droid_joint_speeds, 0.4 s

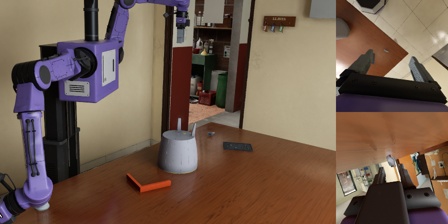R joints 32 96 70 80 49 81 145, -49 -724 39, -82 -34 -46, 31 -94 13, 38. L joints 170 -10 -41 93 47 -104 -8, 405 427 522, 0 0 -100, 0 100 0, 94. Torso joints 790. Base. Camera 597 -1482 619, -12 96 -26, 99 14 4

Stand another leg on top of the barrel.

[-0.01, -0.05, -0.06, -0.05, 0.07, -0.11, 0.03, 0.59, 0.00, 0.00, 0.00, 0.00, 0.00, 0.00, 0.00, 0.00, 0.000, 0.000, 0.000, 0.000]
